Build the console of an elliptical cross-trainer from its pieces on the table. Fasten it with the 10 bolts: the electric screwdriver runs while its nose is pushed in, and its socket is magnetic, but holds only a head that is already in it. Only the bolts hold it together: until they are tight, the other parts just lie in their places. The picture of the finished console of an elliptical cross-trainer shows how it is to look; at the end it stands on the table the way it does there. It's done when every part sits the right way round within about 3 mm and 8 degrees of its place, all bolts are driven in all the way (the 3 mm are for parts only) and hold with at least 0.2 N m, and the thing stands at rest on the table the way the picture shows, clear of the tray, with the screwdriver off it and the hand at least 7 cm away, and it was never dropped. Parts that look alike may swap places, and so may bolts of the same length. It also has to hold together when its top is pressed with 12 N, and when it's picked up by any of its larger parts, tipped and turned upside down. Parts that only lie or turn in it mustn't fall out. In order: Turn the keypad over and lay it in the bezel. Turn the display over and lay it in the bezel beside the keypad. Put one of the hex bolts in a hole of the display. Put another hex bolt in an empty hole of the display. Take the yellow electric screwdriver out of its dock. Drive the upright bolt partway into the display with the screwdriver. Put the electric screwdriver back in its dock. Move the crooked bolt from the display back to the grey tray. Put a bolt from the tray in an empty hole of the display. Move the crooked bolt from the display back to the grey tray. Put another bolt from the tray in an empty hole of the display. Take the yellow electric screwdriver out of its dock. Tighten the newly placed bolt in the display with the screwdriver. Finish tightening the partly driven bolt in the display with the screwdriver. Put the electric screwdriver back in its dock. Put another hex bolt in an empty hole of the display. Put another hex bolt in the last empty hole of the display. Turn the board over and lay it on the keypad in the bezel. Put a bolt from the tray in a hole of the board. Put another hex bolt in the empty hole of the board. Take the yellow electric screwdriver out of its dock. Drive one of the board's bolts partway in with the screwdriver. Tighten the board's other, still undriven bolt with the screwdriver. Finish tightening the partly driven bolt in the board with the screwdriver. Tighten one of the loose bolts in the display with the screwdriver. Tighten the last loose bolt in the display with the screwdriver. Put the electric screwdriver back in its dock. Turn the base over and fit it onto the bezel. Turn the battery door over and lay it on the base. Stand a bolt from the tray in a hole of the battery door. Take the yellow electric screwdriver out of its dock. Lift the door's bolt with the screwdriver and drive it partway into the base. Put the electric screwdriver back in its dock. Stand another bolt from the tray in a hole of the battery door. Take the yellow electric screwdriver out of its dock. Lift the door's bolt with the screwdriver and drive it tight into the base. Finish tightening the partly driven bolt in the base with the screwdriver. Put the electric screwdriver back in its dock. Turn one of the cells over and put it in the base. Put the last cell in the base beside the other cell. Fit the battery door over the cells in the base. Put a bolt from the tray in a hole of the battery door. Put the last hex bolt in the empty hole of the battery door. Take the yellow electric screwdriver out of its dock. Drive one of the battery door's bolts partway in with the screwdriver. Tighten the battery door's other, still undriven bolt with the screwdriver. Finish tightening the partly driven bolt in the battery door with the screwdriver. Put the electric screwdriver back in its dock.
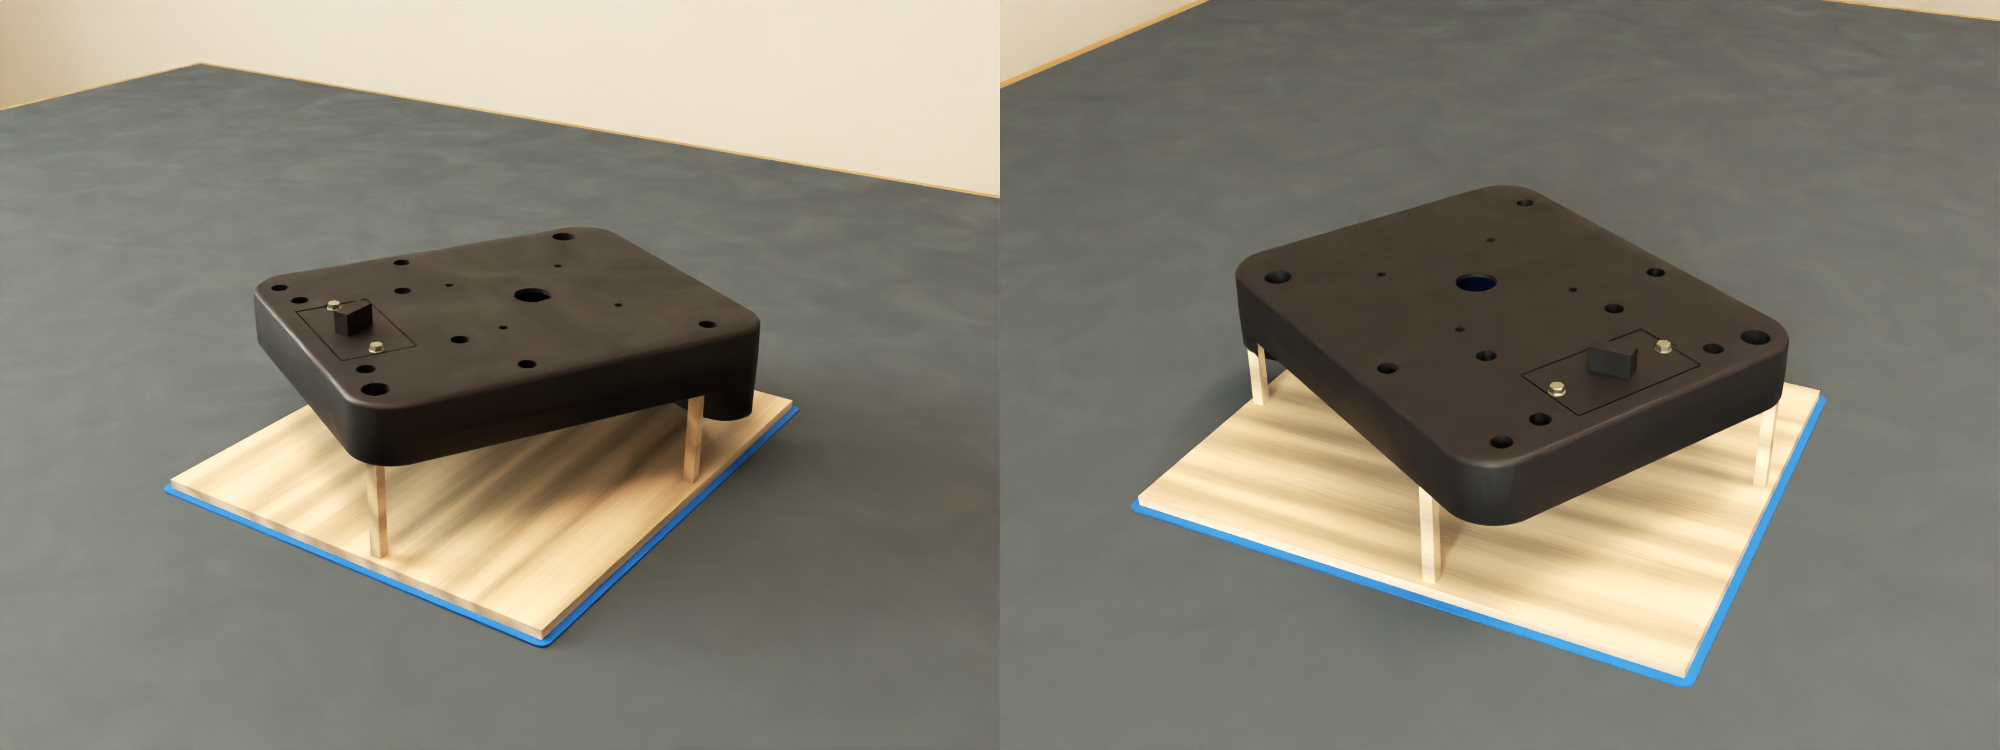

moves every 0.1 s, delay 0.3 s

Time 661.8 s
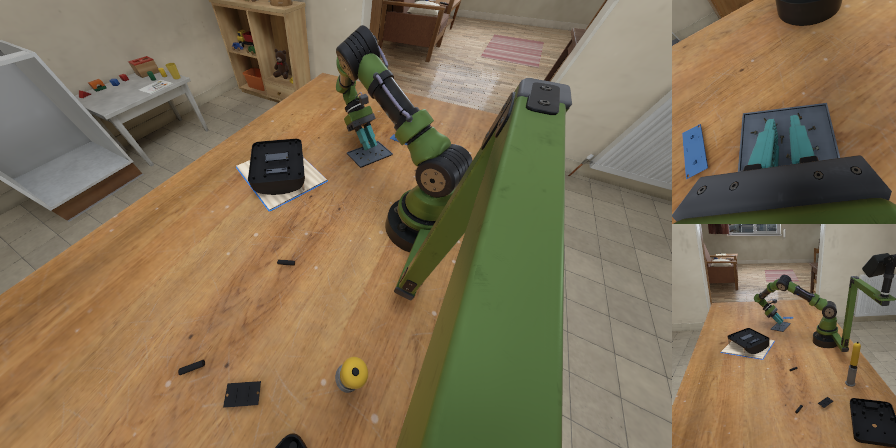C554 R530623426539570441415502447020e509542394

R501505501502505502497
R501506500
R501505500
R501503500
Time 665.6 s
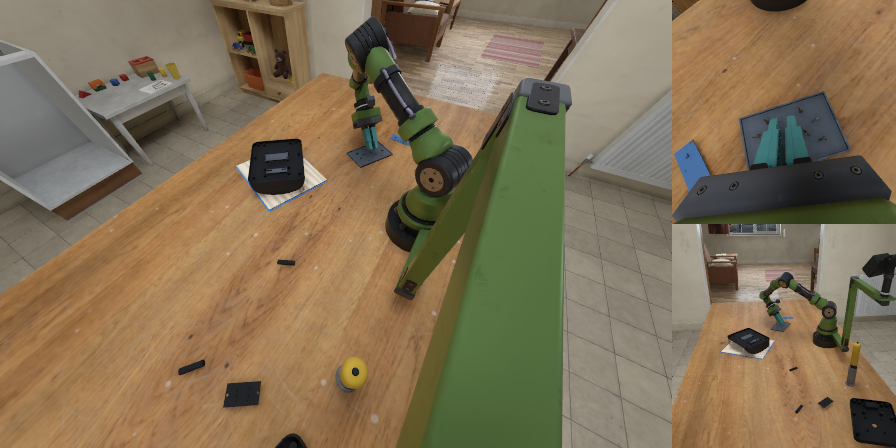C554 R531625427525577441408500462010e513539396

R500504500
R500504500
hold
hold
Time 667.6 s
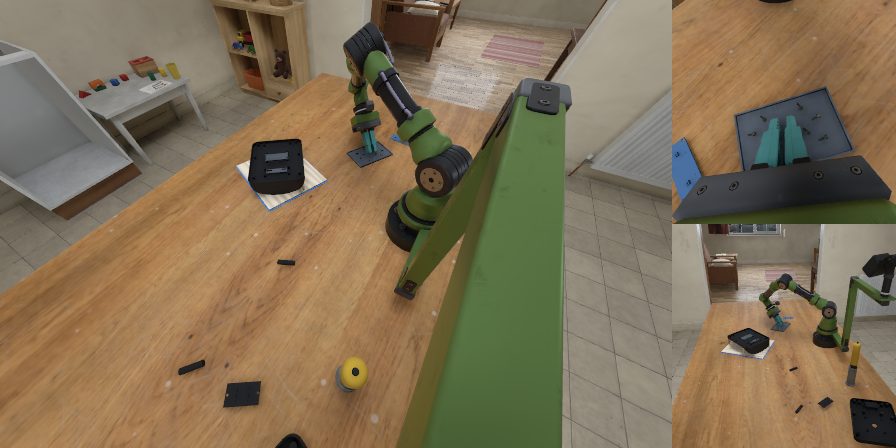C554 R531629427525577441408500461010e513541396

hold
hold
hold
hold
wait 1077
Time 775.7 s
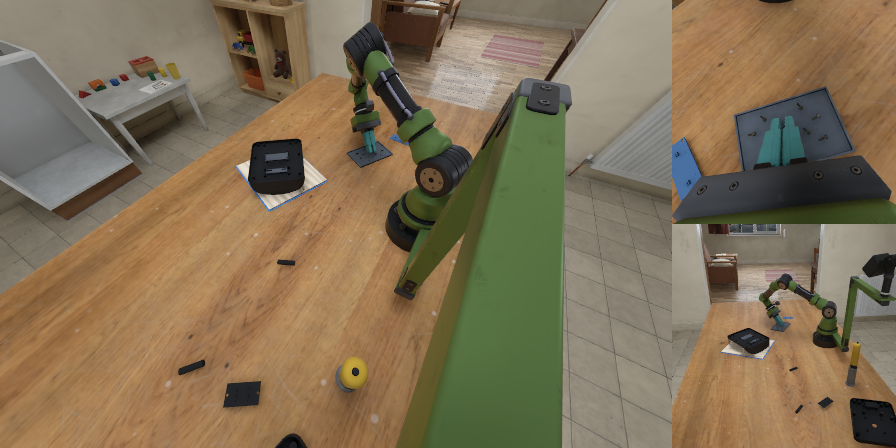C554 R531629427525577441408500461006e513541396

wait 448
R500495500
R500486500500501500500
R499484500501506500500
R499491500501512500500
R500497501501516500500
R500500501501518501500
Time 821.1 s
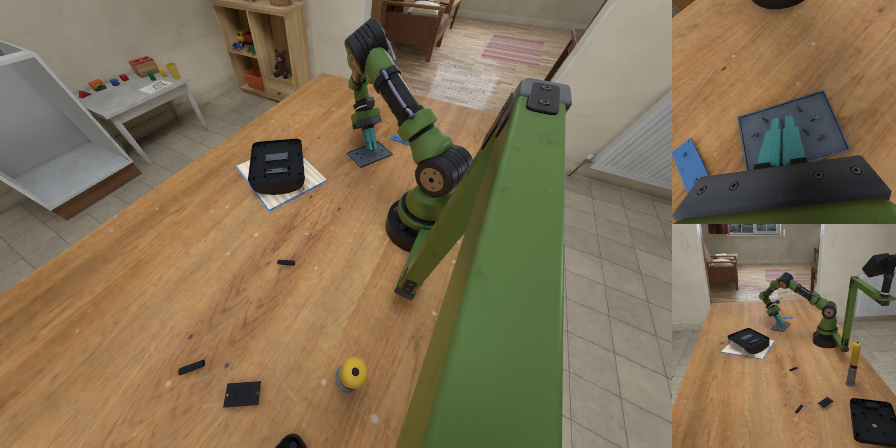C554 R531625427524577441407500463006e514539396

R500500501501519501500
R499500501501518500500
R498500502501518500500
R498500502501518500500
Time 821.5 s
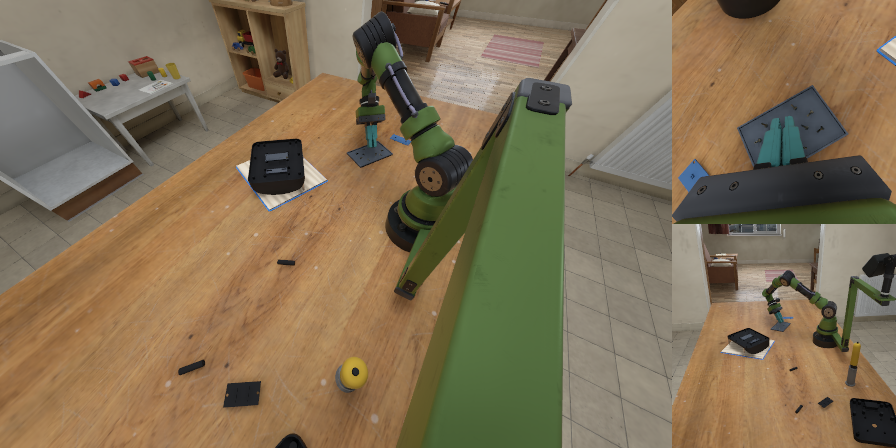C554 R531623427508578438401500487006e518537397

R499500502500518500500
R499500502500518501500
R499500502499518501500
R499500502499518500500
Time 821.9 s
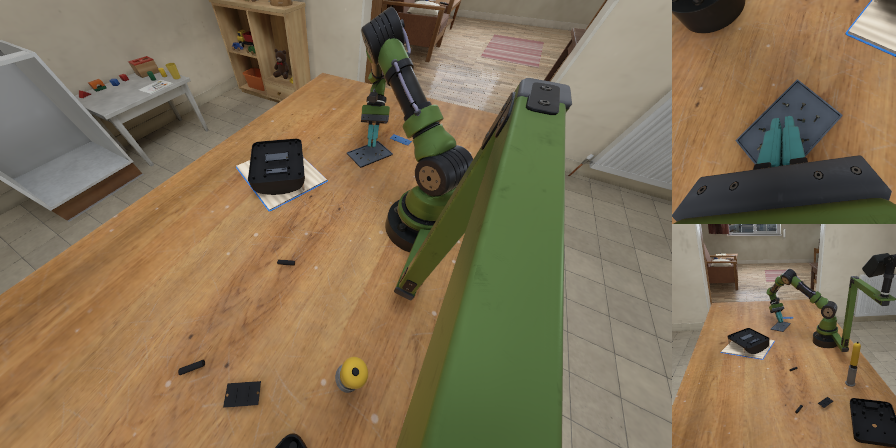C554 R530623428491579439401500514006e522536399

R500500502499518500500
R500500502499518500500
R500504502499515501500
R500509502499511501500
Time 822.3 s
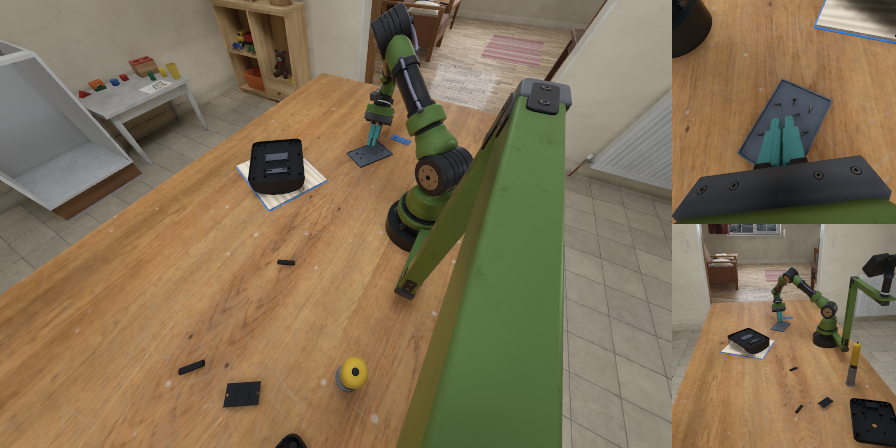C554 R530623429472578444410500544006e528534400

R501510501499507500500
R501509500
R500507500
R499505500
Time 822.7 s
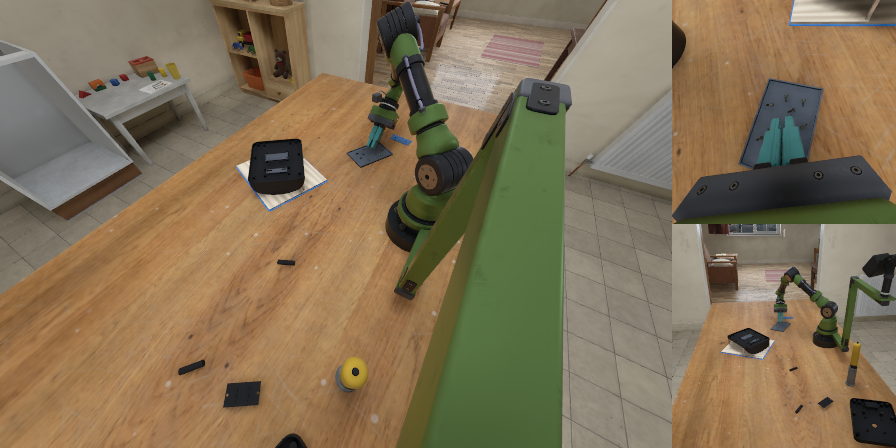C554 R530626430462577448419500559006e530534401

R499503500
hold
hold
hold
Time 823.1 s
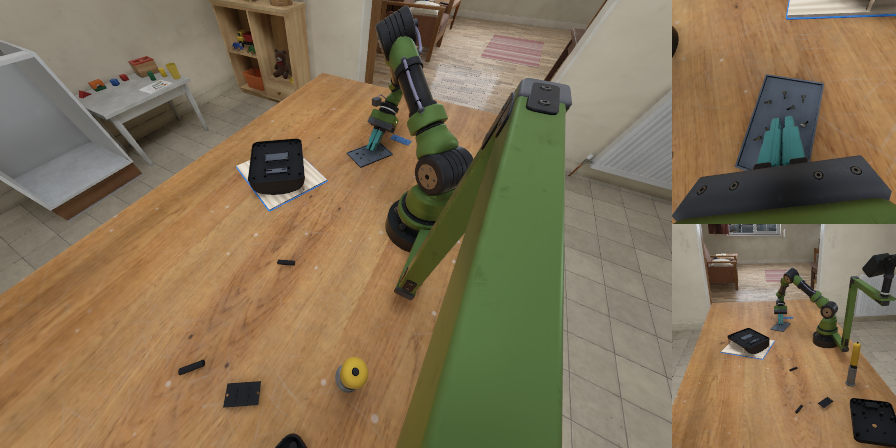C554 R530629430462577448420500560006e530536403

hold
hold
hold
hold
R500500500500500500514
R500500500500500500505
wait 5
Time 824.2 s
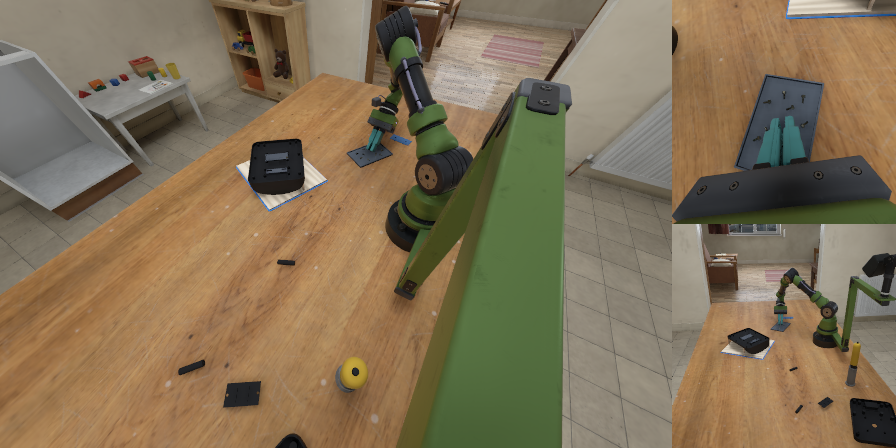C554 R530629430462577448420500560011e530536403

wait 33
R500499500
R500495500502500499500e494496495
R500490500505500497504
R499492500509500493500
R499497500512500490508
R499499499514500489500
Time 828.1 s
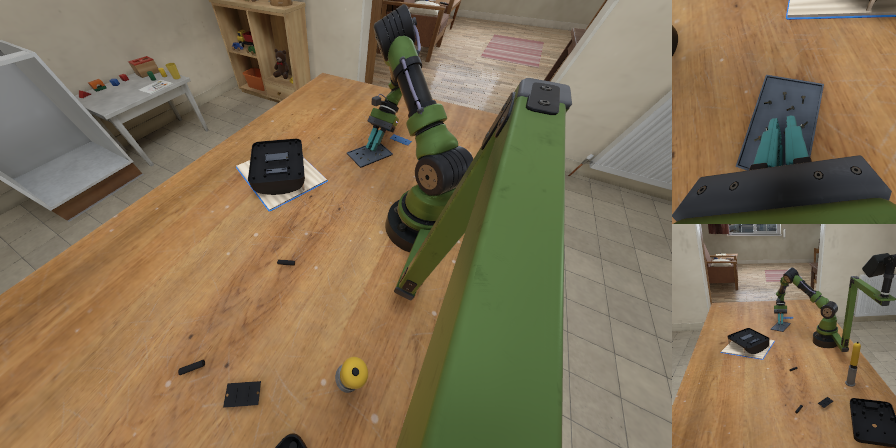C554 R530627430463578450420500560011e529535402

R500499499515500489503
R500499500515500489500
R500498500515500489500
R500497499515499489500
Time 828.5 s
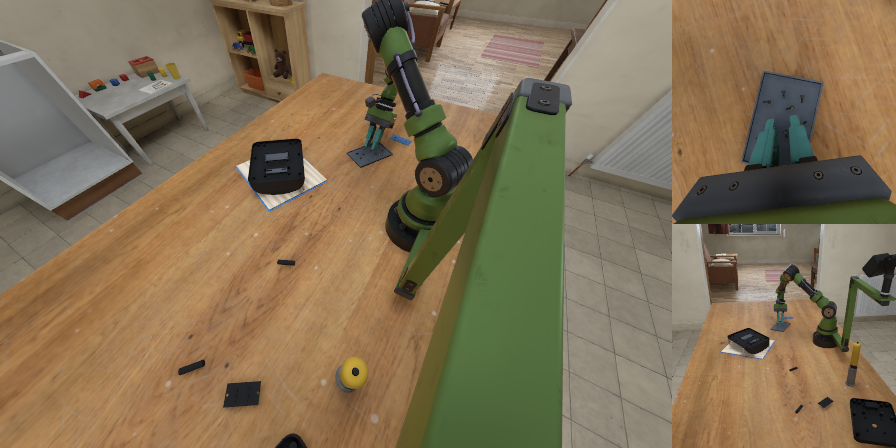C554 R529625429475591466420500560022e521528392

R500497499514500489500
R500498500513500489500
R500499500512500490500
R500503499508500494500
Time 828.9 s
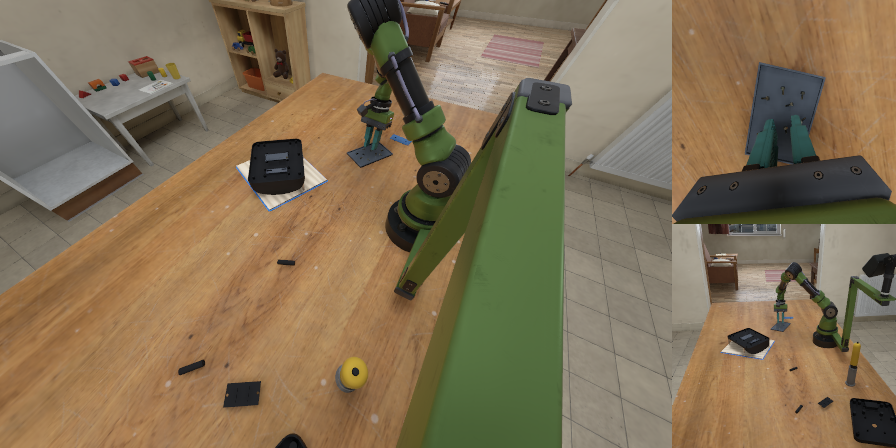C554 R529625429491599488420500560022e514522378

R500507499
R500507500501500499500
R499504500
R499502499
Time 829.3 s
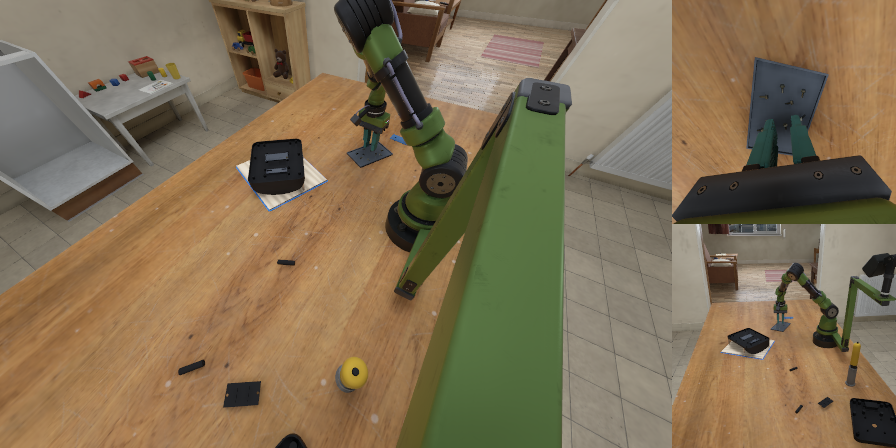C554 R529625429502600503420500560022e508521368

hold
hold
hold
hold
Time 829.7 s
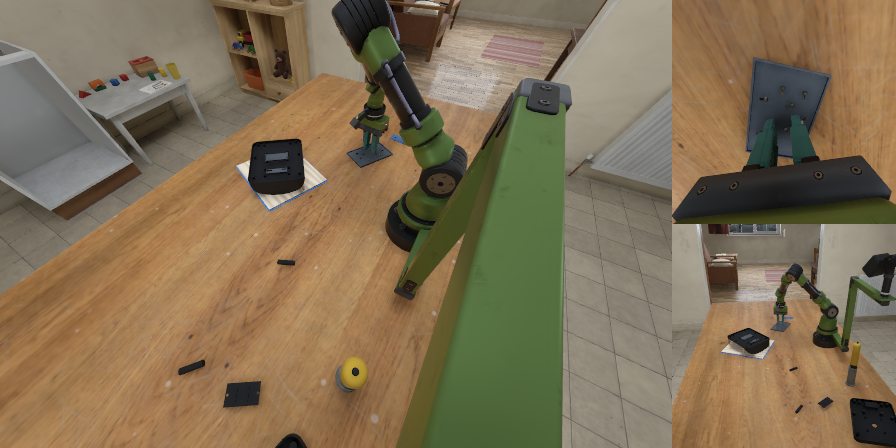C554 R529627429503600504420500560022e507522368

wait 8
R500500500500500500493
R500501500
R500503500500500500489
R501505501
R501506501
R501506500
R501505500
R500504500
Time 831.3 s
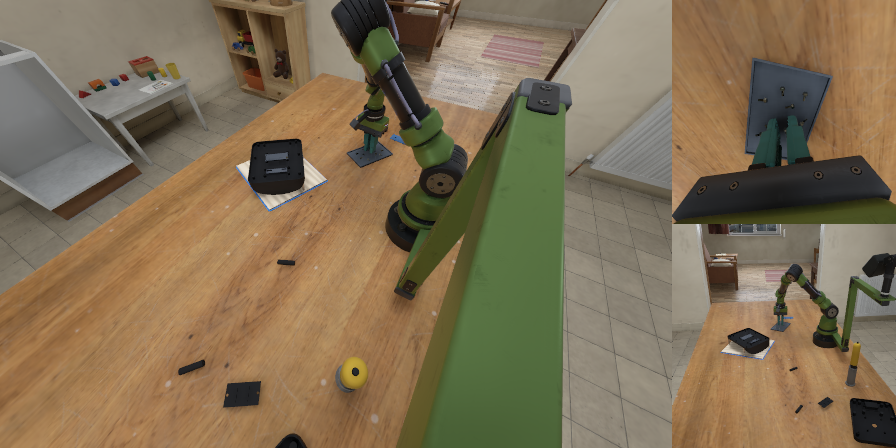C554 R529628429503600504420500560011e507522369

R499503501
hold
hold
R500500500
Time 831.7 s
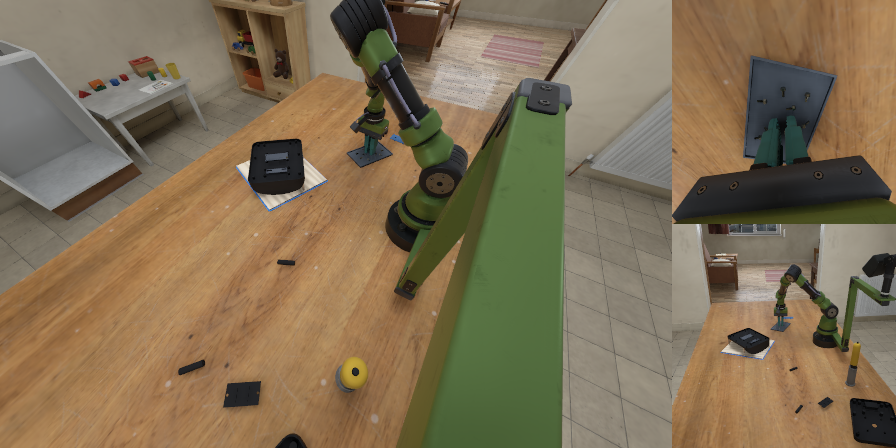C554 R530630429503600504420500560011e507523371

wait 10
R500500500500500500489
hold
hold
hold
hold
hold
hold
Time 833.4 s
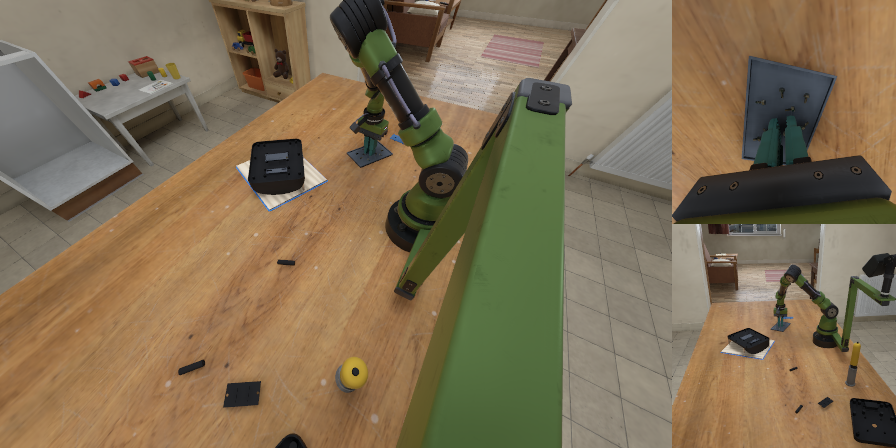C554 R529631429503600504420500560006e507524371

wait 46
R499495499
R497486499499500501500
R485479496495500504500
R470476492490500507500e506492493
R460479489487500509500
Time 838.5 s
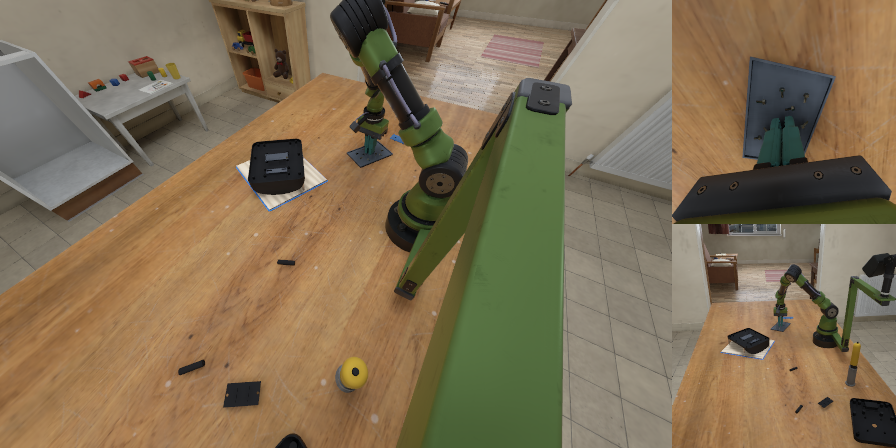C554 R529629429503600503420500560006e507523370

R455485487486500510500
R454487487485500511500
R454487487485500511500
R454488487486500511500
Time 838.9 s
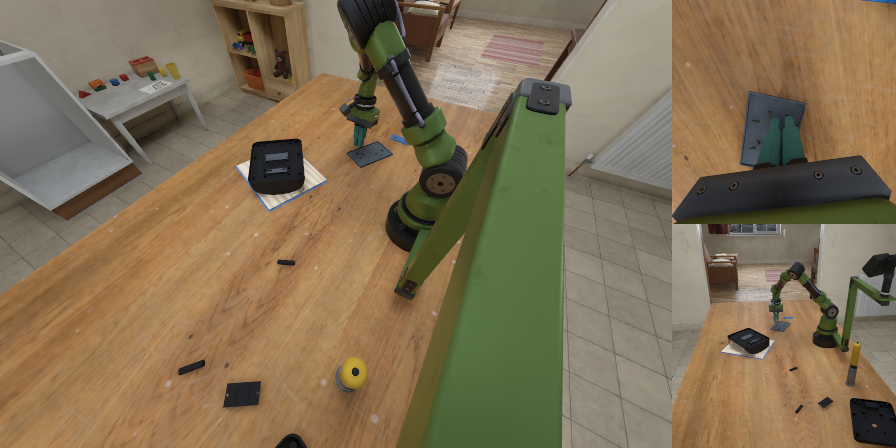C554 R515619425492599489420500560006e510520368

R453489488486500512500
R454490489485501512500
R456491489485501511500
R456491490486500511500
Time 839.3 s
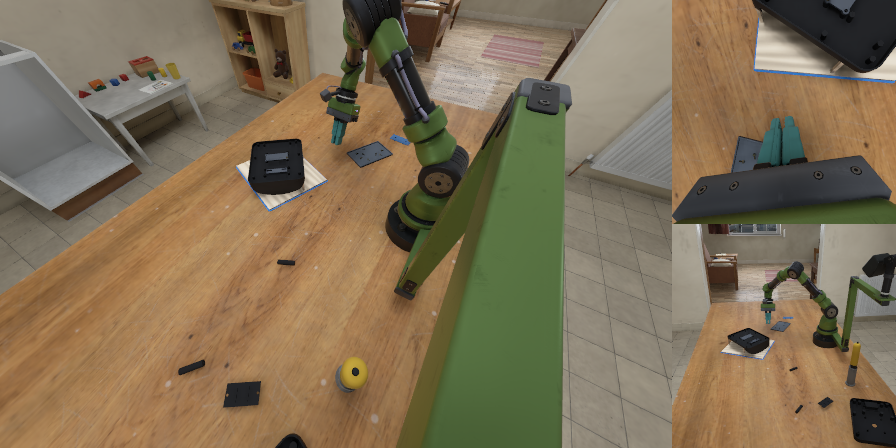C554 R495614419476592468420500560006e512520371

R455490491486500511500
R456491490486500511500
R457494489486500511500
R457496489486501511500
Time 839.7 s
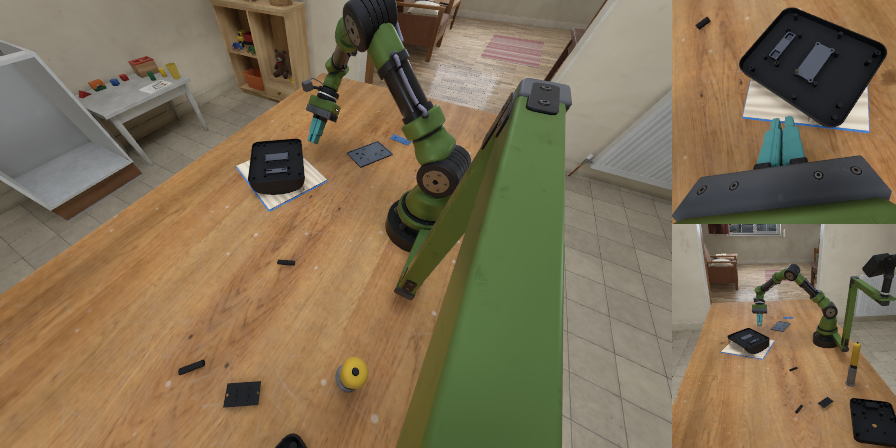C554 R475610415462577449420500560006e512524379

R455497488486501511500
R455498488486500511500
R458499489487500510500
R467503493490501508500
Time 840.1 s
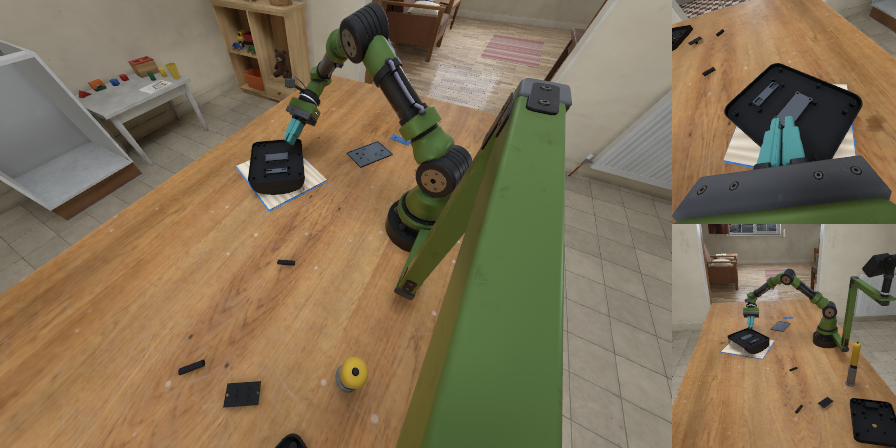C554 R456607410451557434420501560006e511531387

R479507496493501506500
R490509497496501503500
R496508497
R499506498500500500500
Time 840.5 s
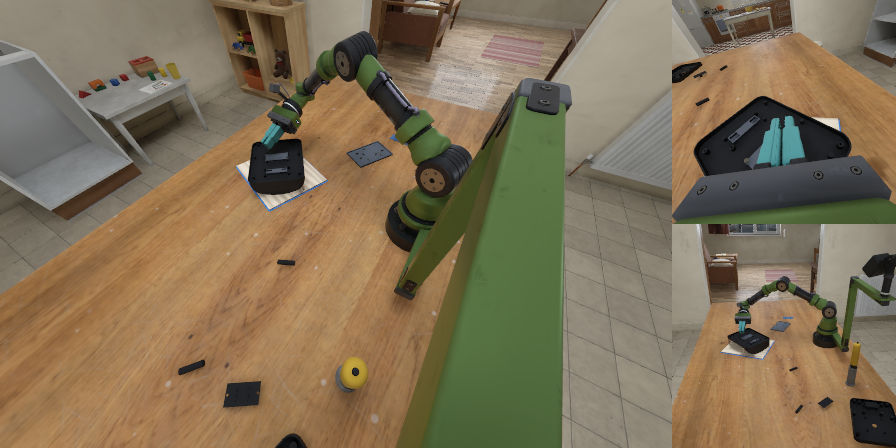C554 R439607406445538425420500559006e508543393

R501505500
R501503500
hold
hold
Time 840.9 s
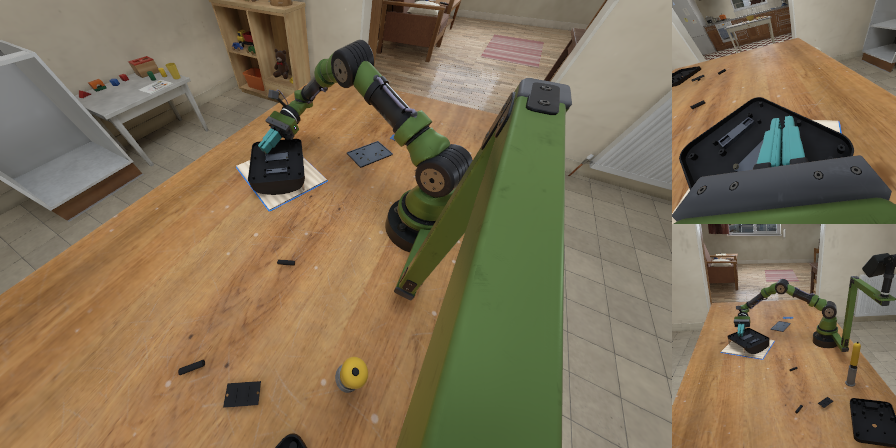C554 R438610405444535425420500560006e506547395

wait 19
R500500500499500501500
hold
R501501500
R501502500
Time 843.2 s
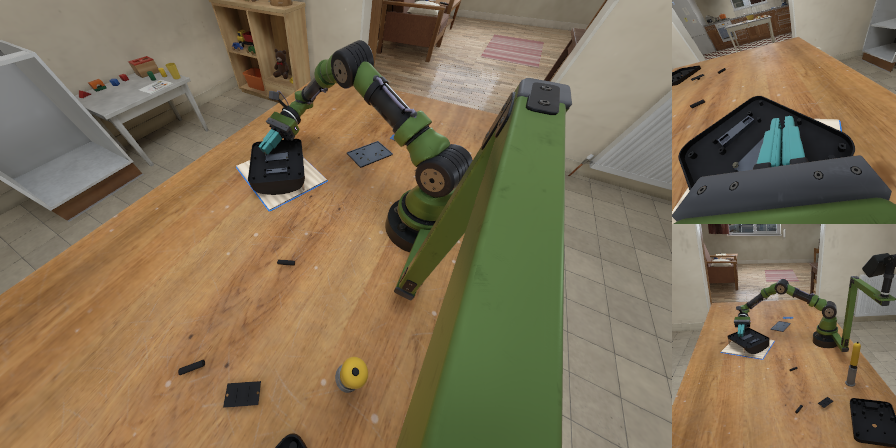C554 R438611405444535425420500560006e506547395

hold
hold
hold
R500501500
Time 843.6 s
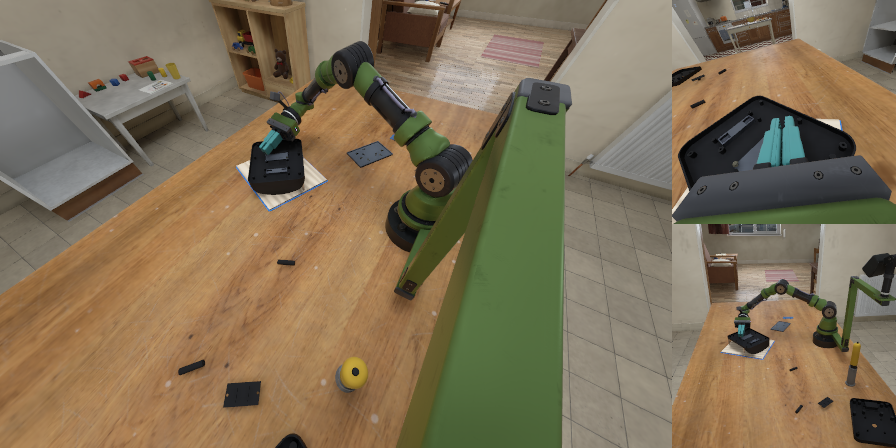C554 R438611405444534425420500560006e507547395

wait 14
R500501500
hold
R500501500
R499501500
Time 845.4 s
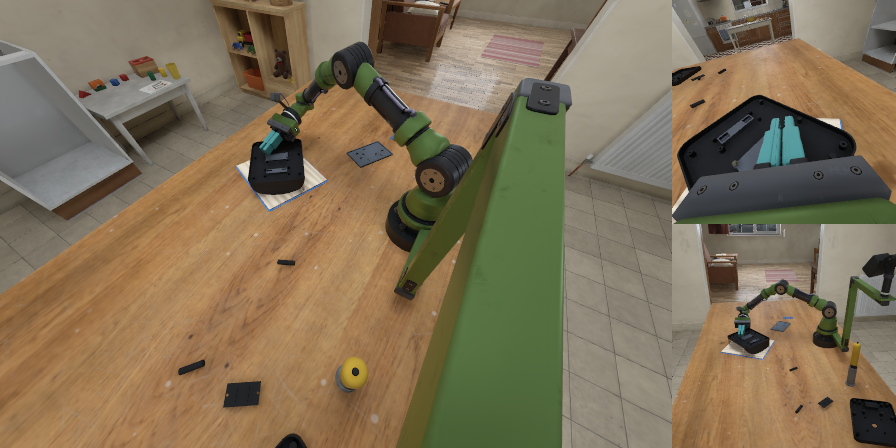C554 R438612405444534425420500560006e506548395

hold
R500501500
hold
hold
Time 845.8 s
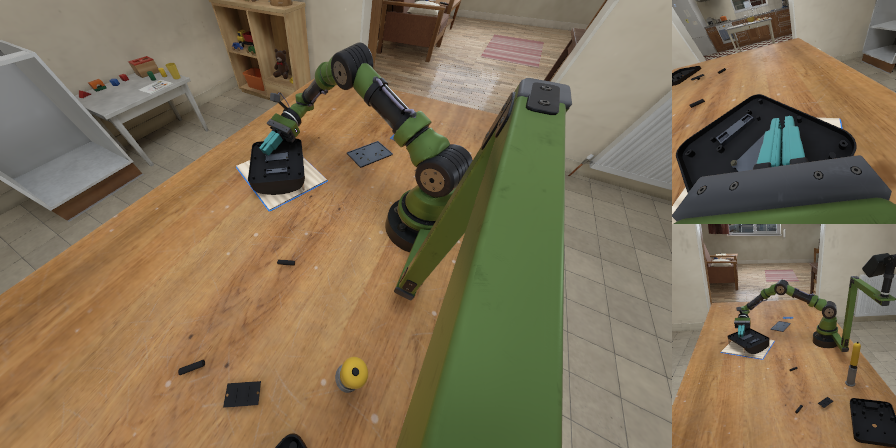C554 R438612405444534425420500560006e506548395

R501501500
hold
hold
hold
R500500501
hold
hold
R501501500
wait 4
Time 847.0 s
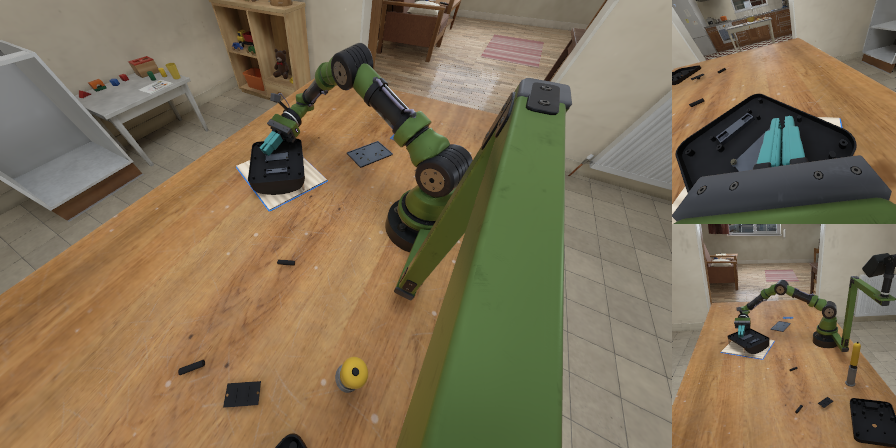C554 R438612405444534425420500560006e506548395

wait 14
R500500500
R500499500
hold
R500499500
hold
R500501500
hold
hold
R500500499
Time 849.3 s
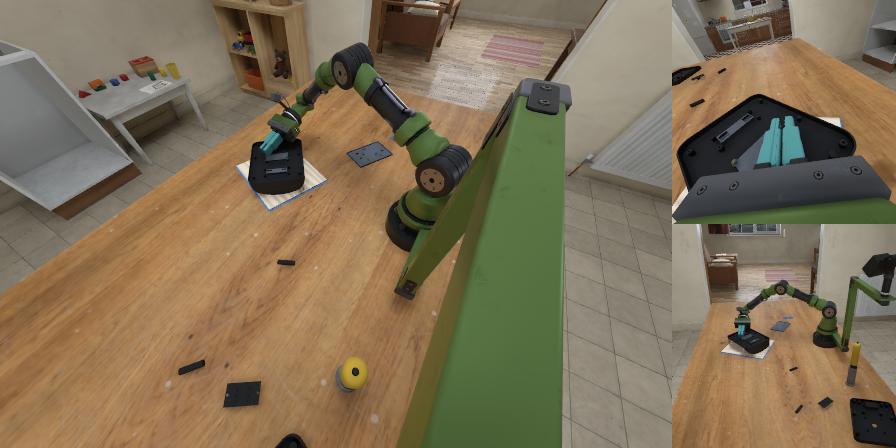C554 R438612405444534425420500560006e506548395

hold
R501500499
R501501500
hold
R499501501
